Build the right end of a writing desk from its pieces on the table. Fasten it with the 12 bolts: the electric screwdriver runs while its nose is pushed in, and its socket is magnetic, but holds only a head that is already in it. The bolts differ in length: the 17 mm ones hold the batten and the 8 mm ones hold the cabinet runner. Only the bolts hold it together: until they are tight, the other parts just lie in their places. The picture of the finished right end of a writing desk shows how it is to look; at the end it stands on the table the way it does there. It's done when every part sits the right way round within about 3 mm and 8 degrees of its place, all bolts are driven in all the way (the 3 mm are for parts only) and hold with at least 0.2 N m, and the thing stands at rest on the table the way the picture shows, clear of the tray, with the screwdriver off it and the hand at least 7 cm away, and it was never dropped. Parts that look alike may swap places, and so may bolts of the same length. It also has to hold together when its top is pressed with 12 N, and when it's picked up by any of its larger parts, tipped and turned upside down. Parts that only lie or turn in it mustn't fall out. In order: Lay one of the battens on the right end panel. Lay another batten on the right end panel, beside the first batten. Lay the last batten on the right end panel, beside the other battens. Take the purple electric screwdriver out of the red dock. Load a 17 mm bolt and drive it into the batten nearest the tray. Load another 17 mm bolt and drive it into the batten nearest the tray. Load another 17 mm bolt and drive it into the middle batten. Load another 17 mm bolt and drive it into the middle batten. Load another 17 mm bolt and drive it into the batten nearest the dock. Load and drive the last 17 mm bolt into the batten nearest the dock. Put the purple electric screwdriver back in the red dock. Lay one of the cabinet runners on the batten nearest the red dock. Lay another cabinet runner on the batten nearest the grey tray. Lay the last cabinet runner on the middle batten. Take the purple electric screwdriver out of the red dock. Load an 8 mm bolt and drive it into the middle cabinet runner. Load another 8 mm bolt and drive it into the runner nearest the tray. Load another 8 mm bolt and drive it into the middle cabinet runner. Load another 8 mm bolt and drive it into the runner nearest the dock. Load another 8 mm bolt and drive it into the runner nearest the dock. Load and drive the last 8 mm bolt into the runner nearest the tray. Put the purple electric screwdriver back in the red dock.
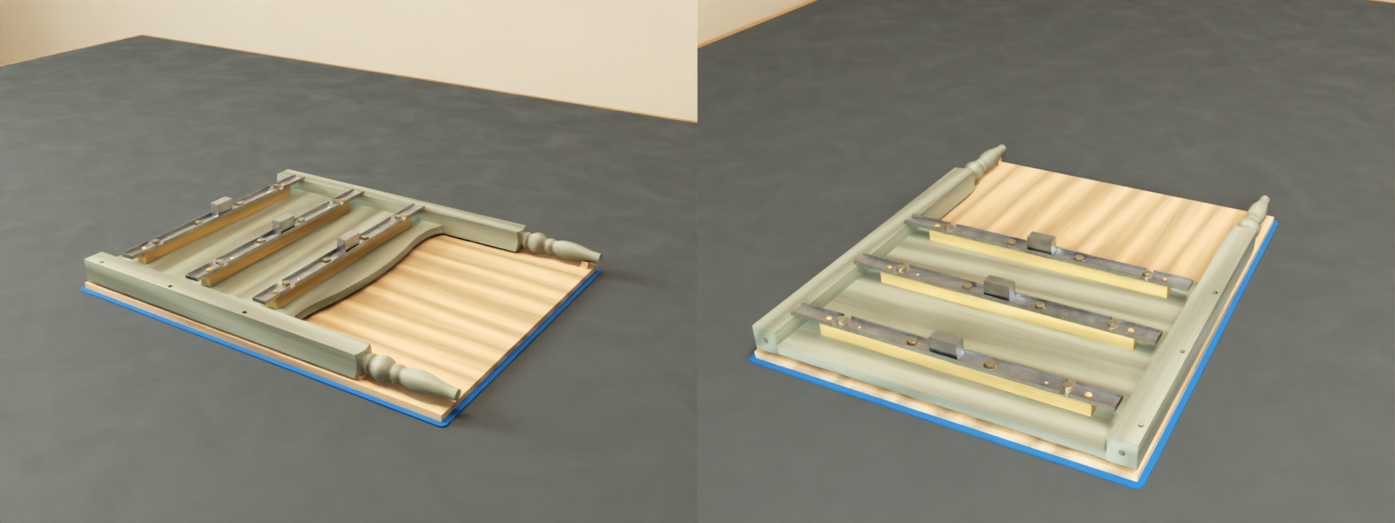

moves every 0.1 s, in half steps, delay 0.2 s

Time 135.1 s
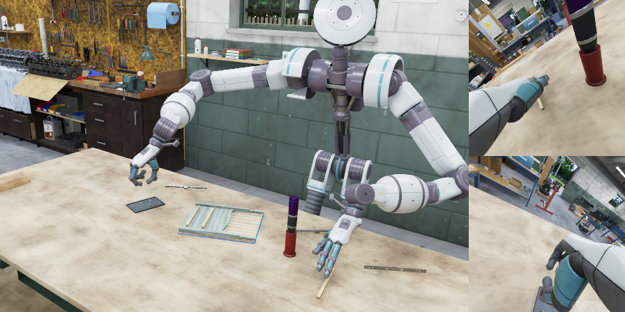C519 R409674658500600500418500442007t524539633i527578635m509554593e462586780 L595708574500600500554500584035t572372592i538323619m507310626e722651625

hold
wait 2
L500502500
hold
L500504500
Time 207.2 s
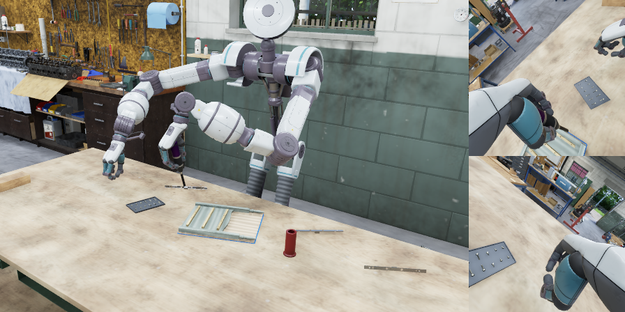C519 R369685695499600500463500407000t524544633i527573635m509555593e389596831 L442647657528593523568464564024t523469653i535425654m510425655e552634667

R557532436498470499500 L446502493508498497500e459438488
R548532447498476499500 L467502496505498498500e475462493
R532528464500484500500 L486500498
R521522479500492500500 L496498500
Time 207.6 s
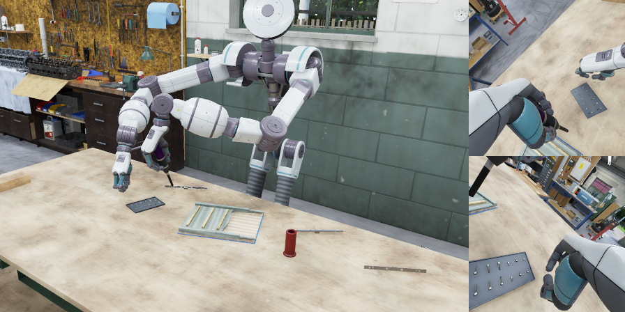C519 R383694680499600500488500401000t524544633i527573635m509555593e390603814 L428649656534589530565454561024t523469653i535425654m510425655e538615662

R509510491498496499500
L500496500
hold
Lt503466488
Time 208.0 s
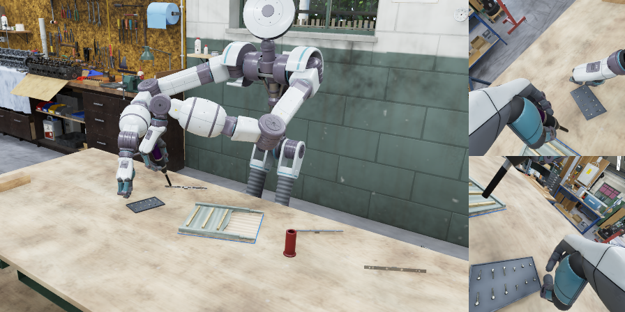C519 R386697677500600500492500400000t524544633i527573635m509555593e391605810 L427649655534589530565455561024t523469653i535425654m510425655e537614662

hold
hold
hold
hold
hold
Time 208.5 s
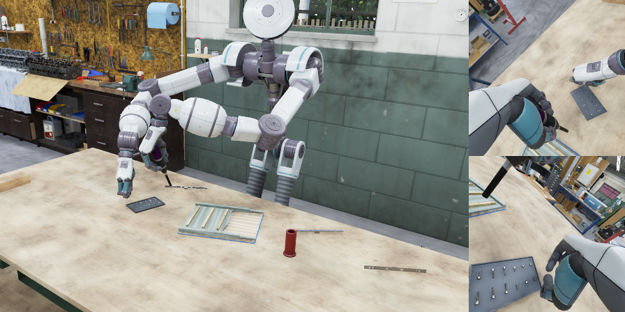C519 R386697677500600500492500400000t524544633i527573635m509555593e391605810 L427649656534589530565455561024t523469653i535425654m510425655e538614662

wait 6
Lt502466489
hold
hold
hold
hold
Li496517494
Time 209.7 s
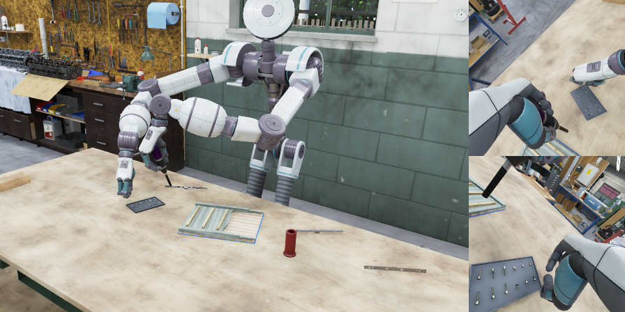C519 R386697677500600500492500400000t524544633i527573635m509555593e391605810 L427649656534589530565455561024t522469653i535425654m510424655e538614662

hold
hold
Lm497523488
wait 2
Lm498522488
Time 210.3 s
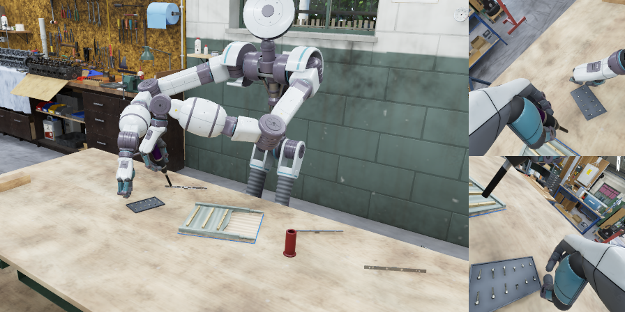C519 R386697677500600500492500400000t524544633i527573635m509555593e391605810 L427649656534589530565455561024t522469653i535425654m510425655e538614662

hold
hold
hold
Li497518493
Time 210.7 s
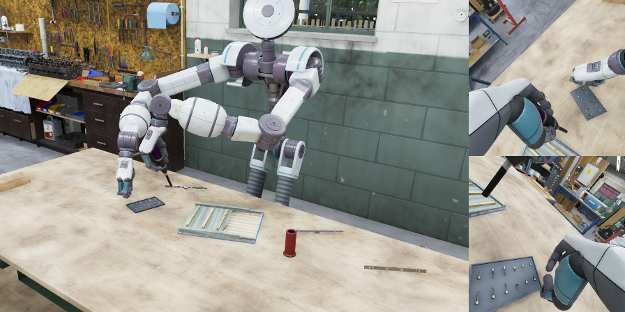C519 R386697677500600500492500400000t524544633i527573635m509555593e391605810 L427649656534589530565455561023t522469653i534425654m507425655e538614662

hold
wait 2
Lt502466489
hold
hold
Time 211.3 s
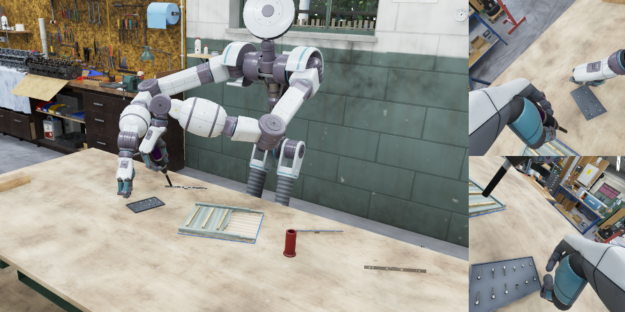C519 R386697677500600500492500400000t524544633i527573635m509555593e391605810 L427649656534589530565455561023t522469653i534425654m507425655e538614662

hold
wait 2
Lt502466489
Li496518493
hold
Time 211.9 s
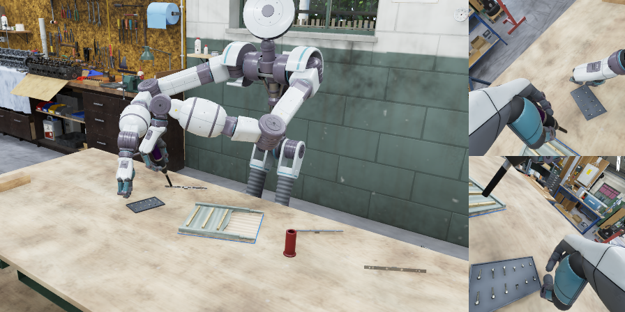C519 R386697677500600500492500400000t524544633i527573635m509555593e391605810 L427649656534589530565455561023t522469653i534425654m507425655e538614662

hold
hold
Lt502466489
hold
hold
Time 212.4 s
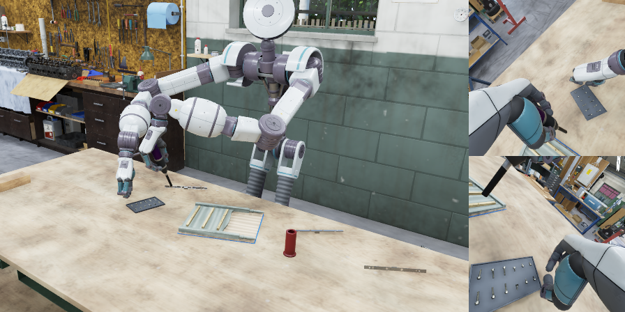C519 R386697677500600500492500400000t524544633i527573635m509555593e391605810 L427649656534589530565455561023t522469653i534425654m507425655e538614662

hold
Lt502466489
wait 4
Lt501466489
hold
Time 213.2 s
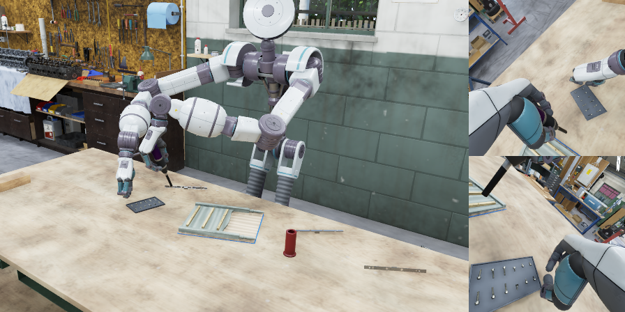C519 R386697677500600500492500400000t524544633i527573635m509555593e391605810 L427649656534589530565455561023t521469653i533425654m507425655e538614662

hold
hold
hold
hold
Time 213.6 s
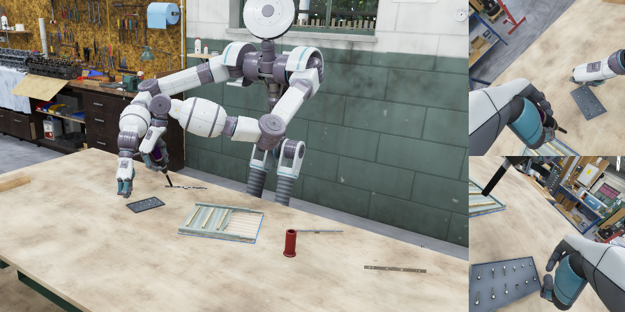C519 R386697677500600500492500400000t524544633i527573635m509555593e391605810 L427649656534589530565455561023t520469653i533426654m507425655e538614662

hold
Lt503466489
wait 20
Li497518493
hold
hold
hold
hold
hold
hold
R505502504
R511506509500502500500
R521514521
R534524535500504500500
R541530545500504500500
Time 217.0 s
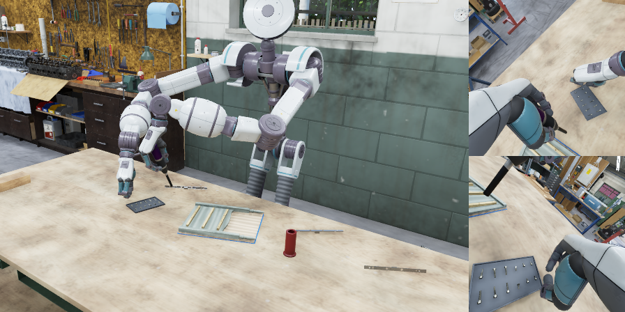C519 R387698678500600500491500400000t524544633i527573635m509555593e391605812 L427649655534589530565455561023t520469653i533426654m507425655e538614662

R544530544500504500500
R538526537500504500500
R527520528
R515510516
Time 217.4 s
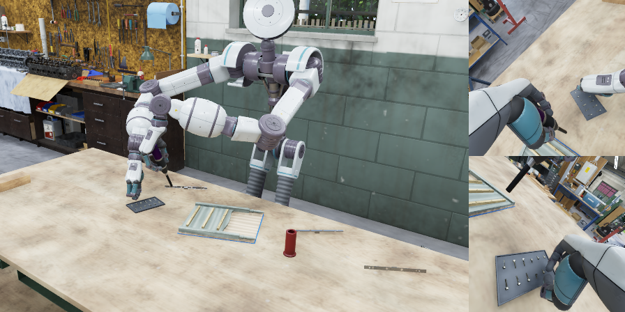C519 R396704687500600500489500401000t524544633i527573635m509555593e392609820 L427649656534589530565455561023t520469653i533426654m507425655e538614662

R506504505 Li497519492
hold
hold
hold
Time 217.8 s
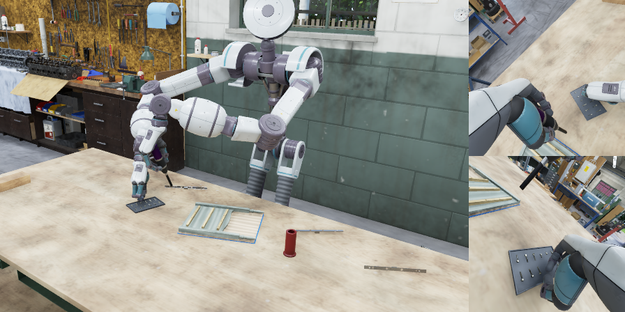C519 R399706690500600500488500401000t524544633i527573635m509555593e392609822 L427649655534589530565455561023t520469653i534426654m507425655e538614662

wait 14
Li496519492
hold
hold
hold
hold
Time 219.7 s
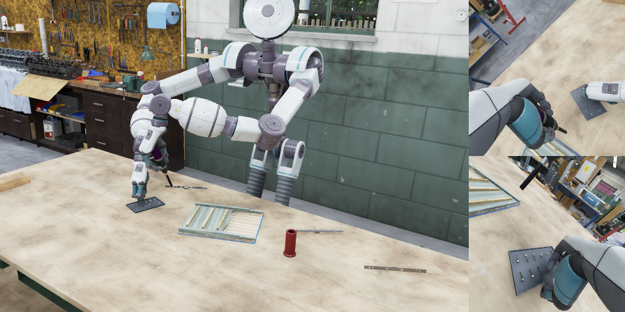C519 R399706690500600500488500401000t524544633i527573635m509555593e392609822 L427649656534589530565455561023t520469653i533426654m507425655e538614662

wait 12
R504500502t500498500i499502500
R512502503e500496500
R523504504500502500500
R534504502
R541510506
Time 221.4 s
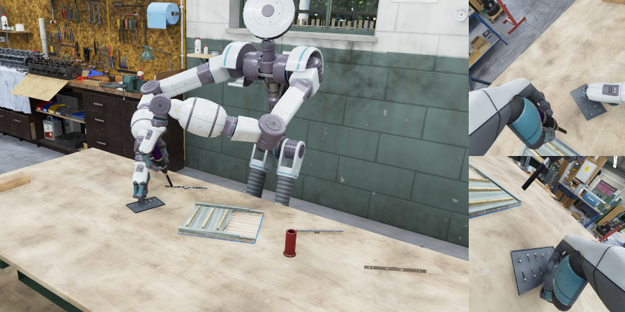C519 R401706690500600500487500401002t524542633i527575635m509555593e392609822 L427649655534589530565455561023t520469653i533426654m507425655e538614662

R531510503
R519510502
R508512501
R502512501
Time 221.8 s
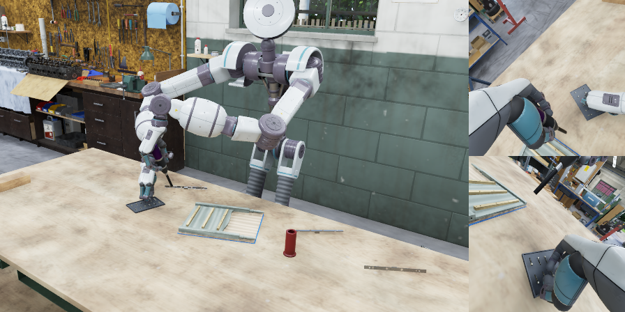C519 R407708691500600500487500401002t524542633i527575635m509555593e394612822 L427649656534589530565455561023t520469653i533426654m507425655e538614662

hold
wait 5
R501502503
Ri500501501
hold
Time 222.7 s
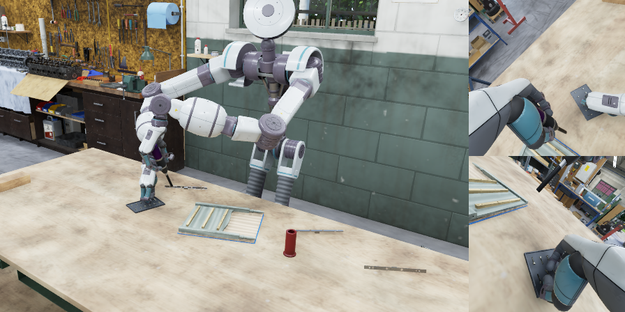C519 R407709691500600500487500401002t524542633i527574635m509555593e394613822 L427649656534589530565455561023t520469653i533426654m507425655e538614662

Rt500504500i500498501
Rt500505500i500495500
Rt500505500
Rt500504500i500495500
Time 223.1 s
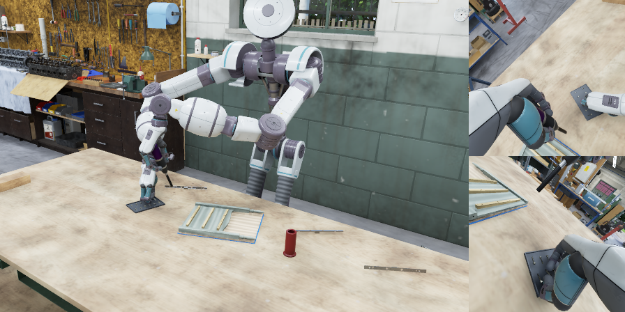C519 R408709691500600500487500401000t524543633i527574635m509555593e394613822 L427649656534589530565455561023t520469653i533426654m507425655e538614662

Rt500503500i500496501
Rt500503500i500496501
Rt500504500
Rt500502499i500499499m500500499
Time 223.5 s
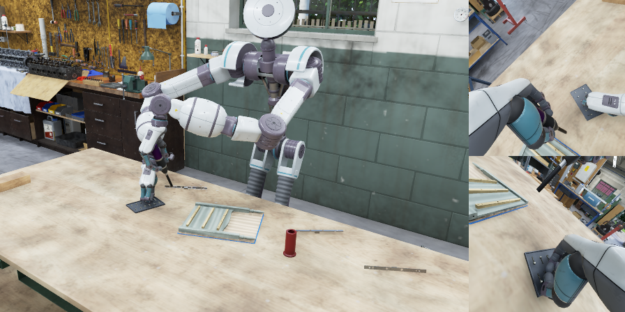C519 R408709691500600500487500401000t524548633i528567635m509555593e394613822 L427649656534589530565455561023t520469653i533426654m507425655e538614662

Rt501503498i501497498m500499496
hold
R500502500m500500496
Ri500497499m500500496e524550520
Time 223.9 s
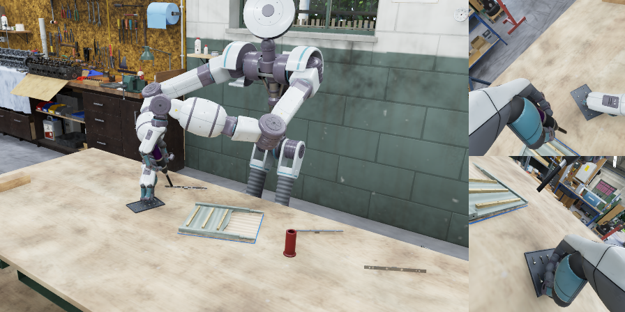C519 R408710691500600500487500401000t524550633i528566635m509554590e394613822 L427649656534589530565455561023t520469653i533426654m507425655e538614662

Rm500500496
Rm500500496
R497498501
R500494500
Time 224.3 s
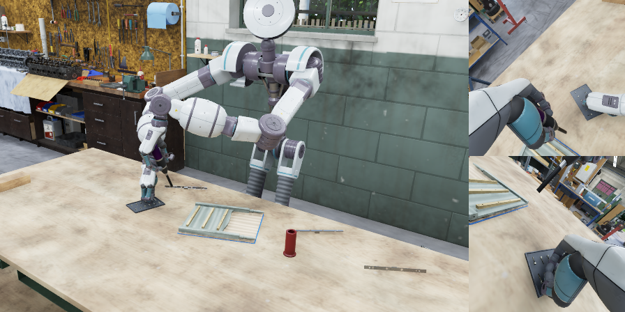C519 R408710691500600500487500401000t524550633i528566635m509554585e397619825 L427649656534589530565455561023t520469653i533426654m507425655e538614662

R503484497499500502500
R510476493498496505500
R521472488494490513500
R532476482491484520500
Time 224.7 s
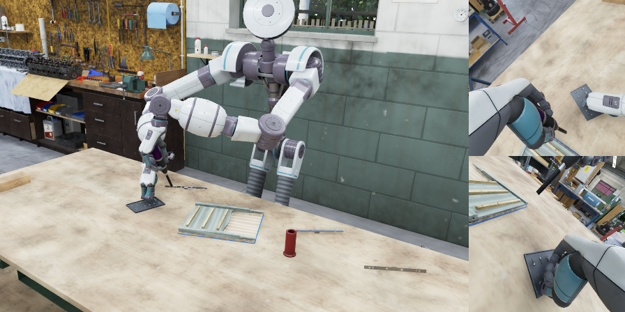C519 R408708691499600499487499401000t524550633i528566635m509554584e397618825 L427649655534589530565455561023t520469653i533426654m507425655e538614662

R541486477489478528500
R545496474487472534500
R550502472485470537500
R550504472483470538500 L500498500t502466488
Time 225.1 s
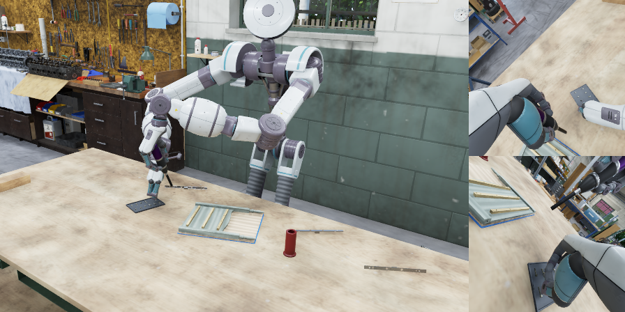C519 R415703685480597490505490401000t524550633i528566635m509554584e398621824 L427649656534589530565455561023t520469653i533426654m507425655e538614662

R549504474483470538500e517532492 L500502500e505494494
R549504474485468539500 L500512500t502466489e507490490
R548506476485468539500 L499530497e509490491
R546508475485470539500 L498548499
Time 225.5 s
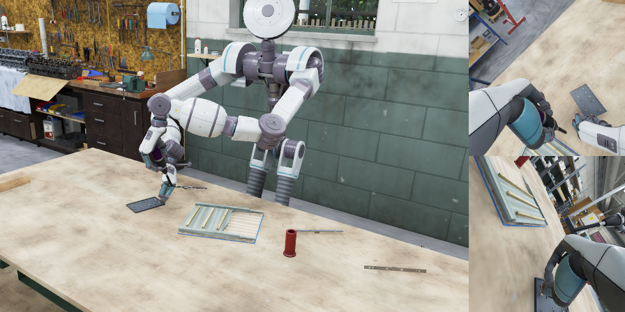C519 R425704679458586472531484406000t524550633i528566635m509554584e402628822 L427650656534589530565455561023t519469652i533426654m507425655e538613661

R545508474483470538500 L498560499
R544510476484470536500 L498562499
R540506479485472533500 L498546499500502500500
R532504482488478527500 L499528502
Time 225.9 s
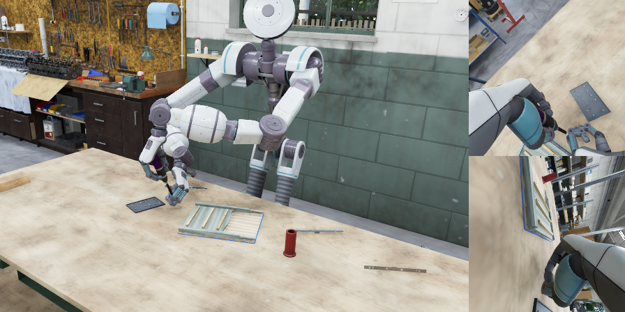C519 R434705673445568451555486418000t524550633i528566635m509554584e407636821 L427662655534589530565455561023t519469652i533426654m507425655e539617662

R524504487491484520500 L499510502
R515504491494490513500t500502500
R506500496
R503500499499498502500
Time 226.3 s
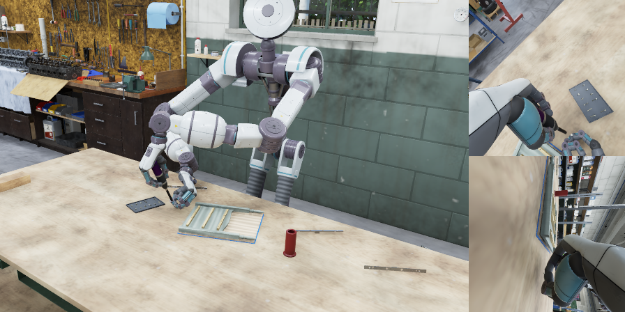C519 R439705669442555440567490426000t524550633i528566635m509554584e410640820 L427666655534589530565455561023t519469652i533426654m507425655e539618663

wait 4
L500498500
hold
hold
Lt504466488
hold
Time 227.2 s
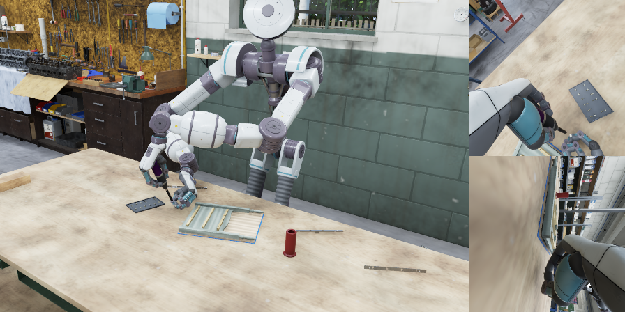C519 R440705669442555439567490427000t524550633i528566635m509554584e410640820 L427666655534589530565455561023t519469652i533426654m507425655e539618663

L501500503
L503504508t503466489
L507512514e508504497
L510518518
L510520516
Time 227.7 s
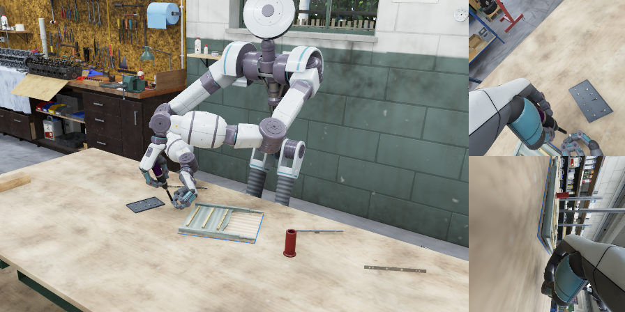C519 R440705669442555439567490427000t524550633i528566635m509554584e410640820 L427667656534589530565455561023t519469652i533426654m507425654e540619663

L508516512
L504512506
L503508503
L504508502
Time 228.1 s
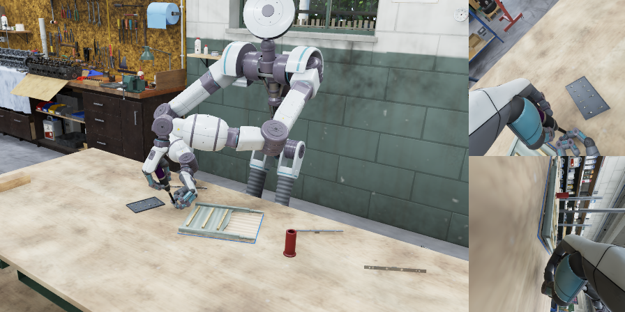C519 R440705669442555439567490427000t524550633i528566635m509554584e410640820 L429671659534589530565455561023t519469652i533426654m507425654e542622663

L502504501
R502498501
hold
Rt499501499
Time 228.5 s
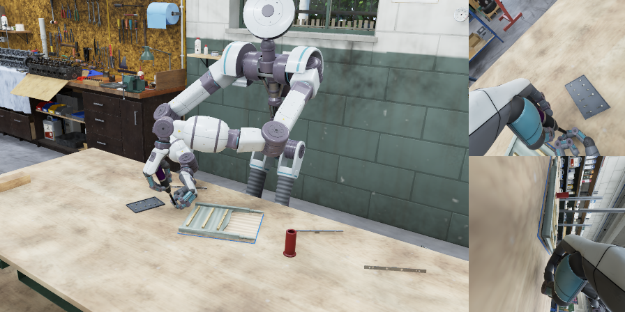C519 R440705669442555439567490427000t524550633i528566635m509554584e410640820 L429673660534589530565455561023t519469652i533426654m507425654e543622663

hold
L502498501
hold
L500500500
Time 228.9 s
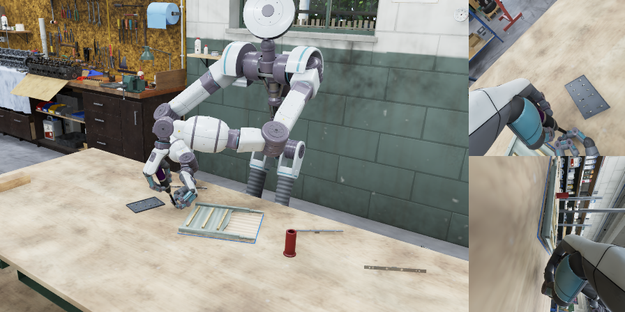C519 R440705669442555439567490427000t524550633i528565635m509554584e410640820 L429673660534589530565455561023t519469652i533426654m507425654e543622664

hold
L500500500504508502500t504466489
L502500501506522507500
L504500500508530510500
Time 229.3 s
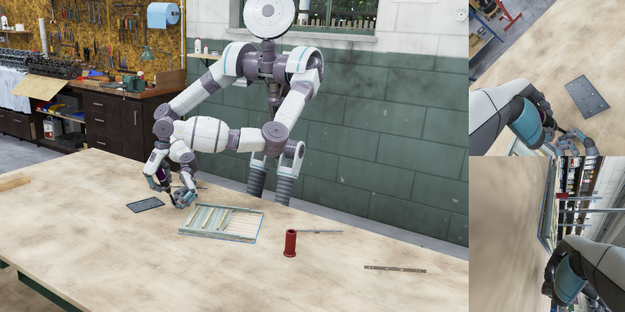C519 R440705669442555439567490427000t524550633i528565635m509554584e410640820 L429673660534589530566455560023t519469652i533426654m507425654e543622664

L505498502512534512500
L502496505513534510500
L499496506511534509500
L498498505510534511500
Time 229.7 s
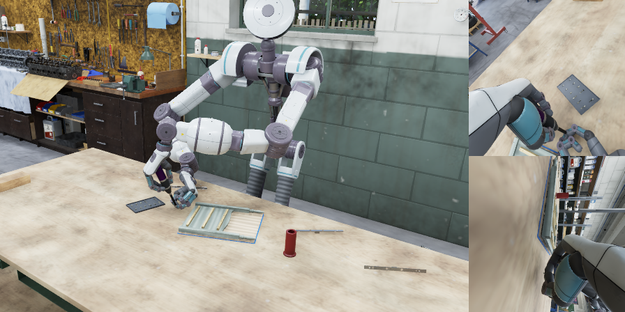C519 R440705669442555439567490427000t524550633i528565635m509554584e410640820 L430673660535589528582456537023t520470652i533426654m507426654e546624663

L498500504512534512500
L497500501512534512500
R500500500 L497500501512534512500
L500500500510534511500
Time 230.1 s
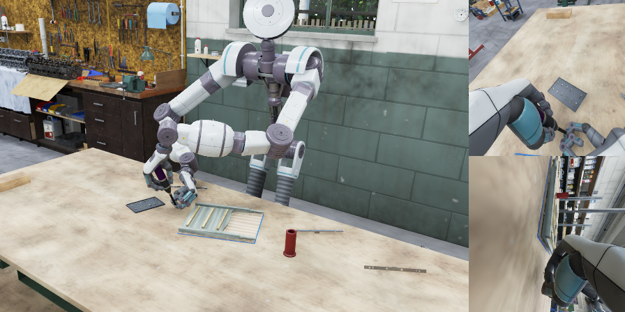C519 R440705669442555439567490427000t524550633i528565635m509554584e410640820 L429673661534590526592462512023t520470652i533426654m507426654e546625663

L501500498511534509500
R500498500 L503498499513534510500
L504498502513532510500
Rt500502500 L504498502505516504500
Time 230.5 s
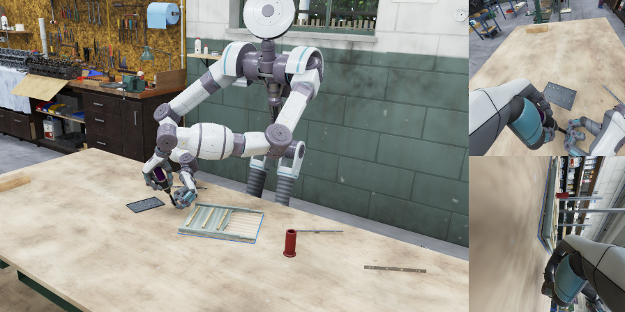C519 R440705669442555439567490427000t524550633i528565635m509554584e410640820 L429673661533591525594470485023t520470652i533426654m507426654e545625664

L502498501495488496500
L500498500491470491500
Rt500502499 L500500500490466489500
L500500500490466489500
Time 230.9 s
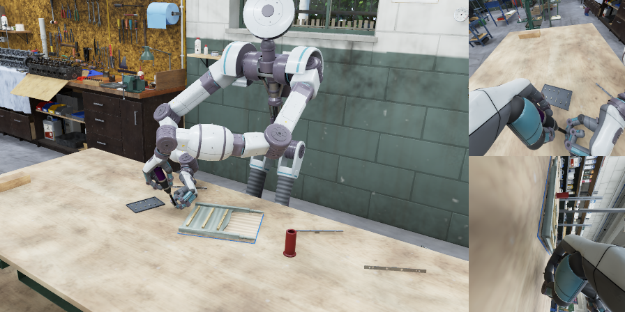C519 R440705669442555439567490427000t524550633i528565635m509554584e410640820 L430673661533591525594470484023t520470652i533426654m507426654e545625664

L500500500490464489500
L500500500487464490500
L500500500487466490500
L500498500490466489500
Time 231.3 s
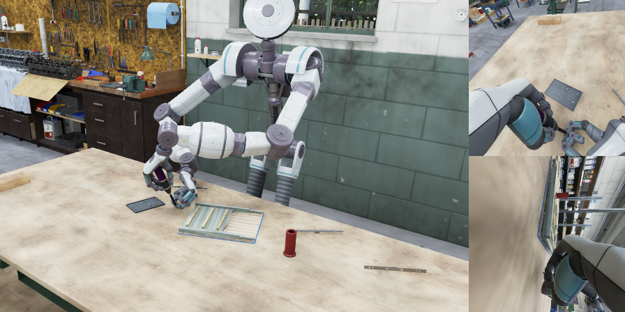C519 R440705669442555439567490427000t524550633i528565635m509554584e410640820 L430674661534590527591461514023t520470652i533426654m507426654e547625663

L500500500490464489500
L498500499488464488500
L500500500488466488500
L500498500487466490500
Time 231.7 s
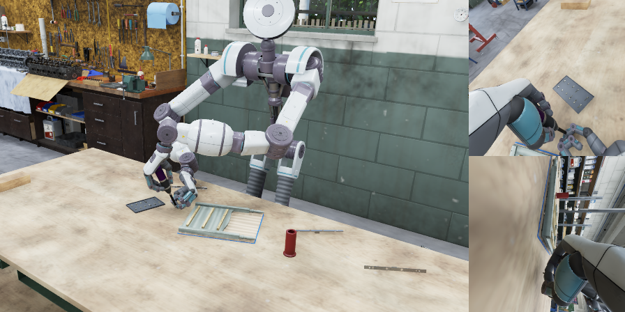C519 R440705669442555439567490427000t524550633i528565635m509554584e410641820 L429674660535589529581456540023t520470652i533426654m507426654e545625664

L500500500487466490500
L500500500494484495500
L499498502504510502500
L500498500509528509500m501521489
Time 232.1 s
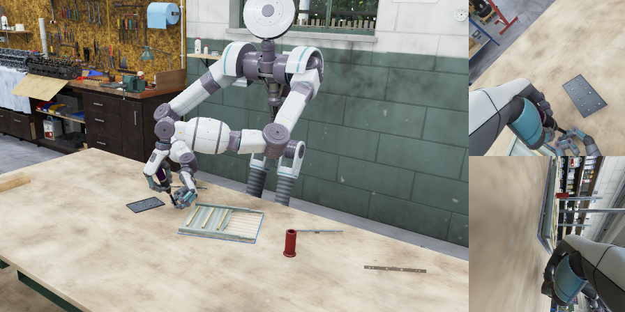C519 R440705669442555439567490427000t525550633i528565635m509554584e410641820 L429674660534589529568455558023t520470652i533426654m507426654e544624664

Rt500502499i500499500 L502498501510534511500
L501500503512534512500m500520489
R500500500 L500498504512534512500m498519491
L501498503509526509500i496519492
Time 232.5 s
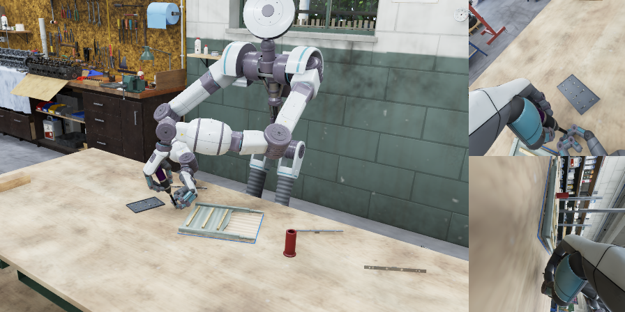C519 R440705669442555439567490427000t525550633i528565635m509554584e410640820 L429674660535590528582457537024t520470652i533427654m510425655e546625664

Lm499520490
hold
hold
hold
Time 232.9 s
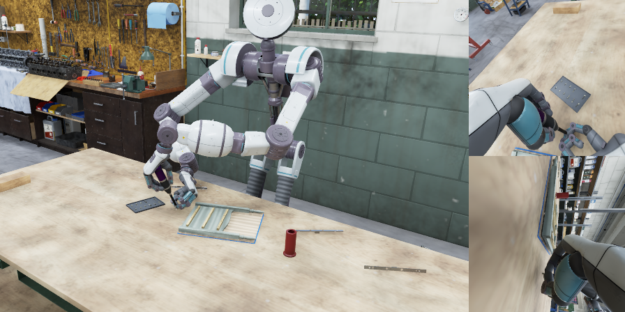C519 R440705669442555439567490427000t525550633i528565635m509554584e410641820 L429674661534590527587459526024t519470652i532426654m509425655e546626664

hold
hold
Li498519493
L498496499499494497500
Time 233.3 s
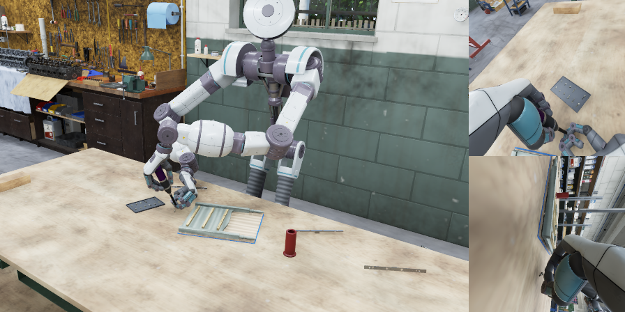C519 R440705669442555439567490427000t525550633i528565635m509554584e410641820 L430674661534590527587459526024t519470652i532426654m510425655e546626664

L498492499495486496500t505465489
L497488497494478495500i497519492
L495486496491472491500
L494484493490468489500
